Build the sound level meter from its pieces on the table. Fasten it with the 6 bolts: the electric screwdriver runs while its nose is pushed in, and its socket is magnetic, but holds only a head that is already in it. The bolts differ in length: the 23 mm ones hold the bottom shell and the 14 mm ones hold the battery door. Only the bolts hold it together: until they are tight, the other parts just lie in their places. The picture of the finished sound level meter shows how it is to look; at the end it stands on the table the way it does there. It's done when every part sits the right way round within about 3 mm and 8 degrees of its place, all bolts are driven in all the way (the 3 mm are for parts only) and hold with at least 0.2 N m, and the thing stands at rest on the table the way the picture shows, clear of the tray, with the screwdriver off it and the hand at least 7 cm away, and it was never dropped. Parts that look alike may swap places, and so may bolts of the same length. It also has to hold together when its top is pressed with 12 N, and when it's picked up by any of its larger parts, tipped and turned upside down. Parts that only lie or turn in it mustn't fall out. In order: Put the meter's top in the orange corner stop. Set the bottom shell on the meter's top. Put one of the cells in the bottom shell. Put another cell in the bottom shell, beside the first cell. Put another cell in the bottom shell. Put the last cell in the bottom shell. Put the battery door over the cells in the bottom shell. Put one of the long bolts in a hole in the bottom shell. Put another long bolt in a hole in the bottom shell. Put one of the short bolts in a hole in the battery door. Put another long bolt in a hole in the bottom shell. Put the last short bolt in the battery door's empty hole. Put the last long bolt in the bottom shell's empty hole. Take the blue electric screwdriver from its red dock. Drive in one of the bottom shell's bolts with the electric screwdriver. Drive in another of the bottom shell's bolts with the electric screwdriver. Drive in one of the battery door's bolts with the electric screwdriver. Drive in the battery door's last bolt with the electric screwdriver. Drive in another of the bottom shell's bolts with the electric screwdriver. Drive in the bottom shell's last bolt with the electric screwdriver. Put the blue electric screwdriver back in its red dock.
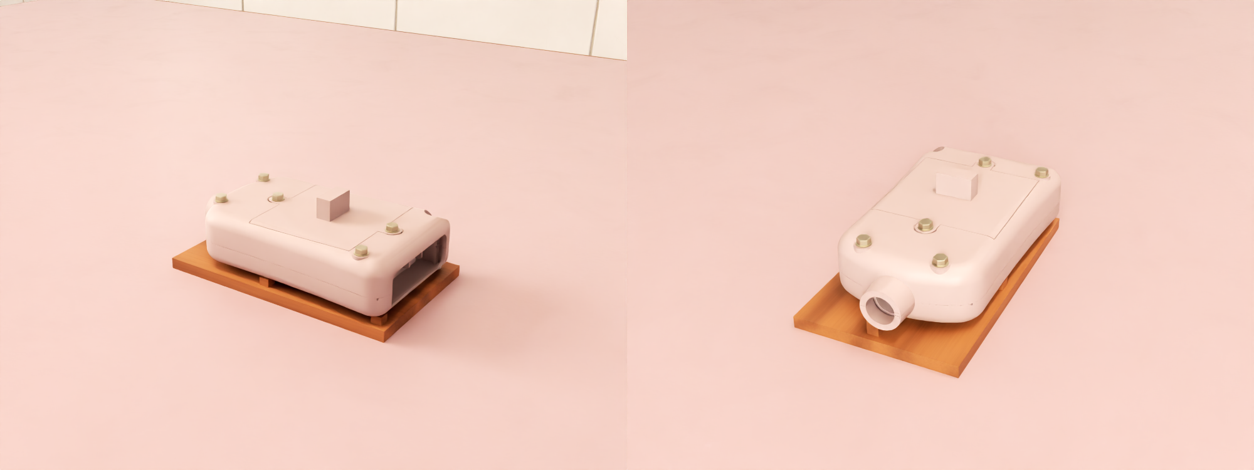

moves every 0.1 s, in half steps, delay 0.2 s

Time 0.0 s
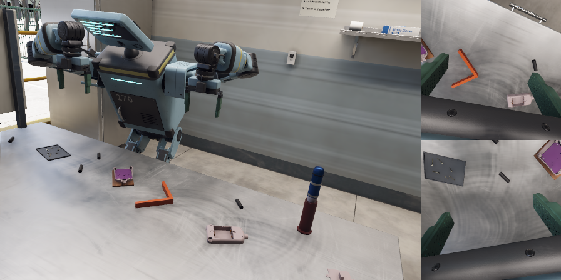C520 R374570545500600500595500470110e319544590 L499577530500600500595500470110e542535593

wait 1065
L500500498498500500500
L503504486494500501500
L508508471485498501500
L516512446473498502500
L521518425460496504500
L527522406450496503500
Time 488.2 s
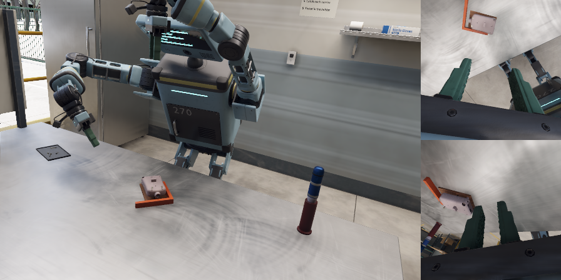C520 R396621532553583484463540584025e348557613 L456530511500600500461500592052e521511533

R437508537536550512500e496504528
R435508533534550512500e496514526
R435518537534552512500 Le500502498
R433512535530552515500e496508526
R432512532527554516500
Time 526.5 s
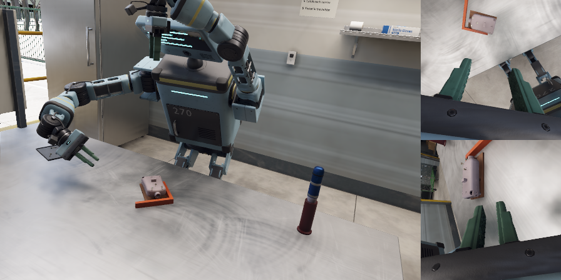C520 R399628510580555477441576474017e353583599 L456529511499600500461500592052e521511533

R430502532545542508500e484464535
R431502534545544508500
R435504535541544507500
R441504534540546505503
R446504533540548505500
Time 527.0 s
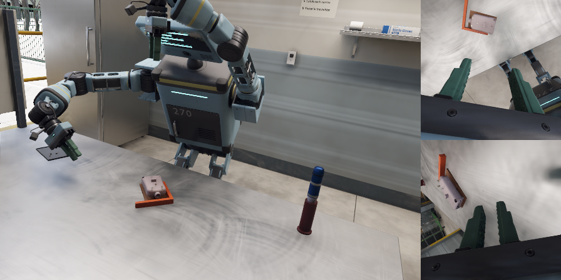C520 R380628519565571474436570531017e349574610 L456529511499600500461500592052e520511533

R449504536538550504504
R451504538536550504500
R449506538536550504500
R451506536536552504500
R455506537534552503500
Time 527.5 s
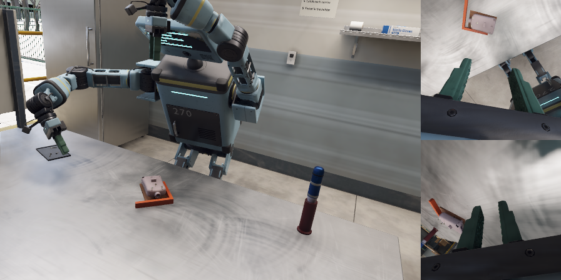C520 R367630528551582473457551574022e347570619 L456529511499600500461500592052e520511533

R459504538532554505500e500486529
R463504537530556504503 Le502498498
R464506535528556504500e500492529
R463508537526556504500
R464500535524556503500
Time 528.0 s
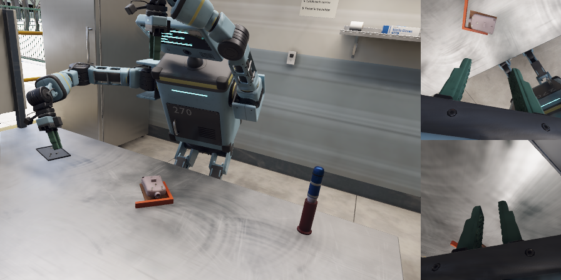C520 R354632540534591478506521598025e347568627 L456529511500600500461500592052e521511532

R467506540526558504500
R470504536523558505500
R470504534521558507500
R472506535519560506500
R474506535517560508500
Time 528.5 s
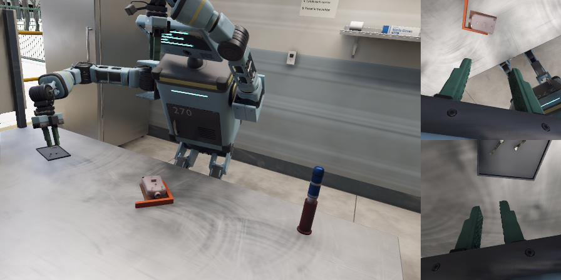C520 R346632549521596483551504586025e347567634 L456529511499600500461500592052e521511532

R476506536514560509500
R474508535514560509500
R477514530513552507500
R480522524511544505500
R487530520507530504500
